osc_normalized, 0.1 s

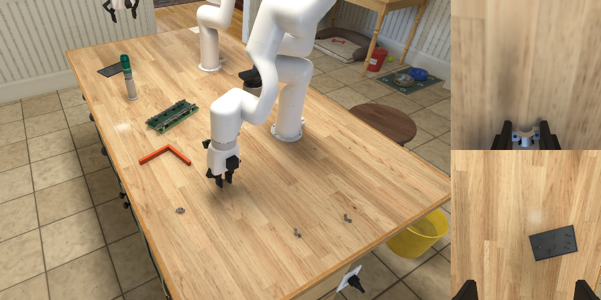R 422 -499 270, -1 0 -100, 100 9 -1, 89. L 420 457 36, 0 0 -100, -100 -10 0, 27. Camera 769 1074 771, -38 -65 -66, -87 50 0

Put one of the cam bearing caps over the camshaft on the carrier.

[0.000, 0.000, 0.000, 0.000, 0.000, 0.000, -1.00, 0.010, -0.052, 0.024, 0.001, -0.002, 0.059, 0.99]
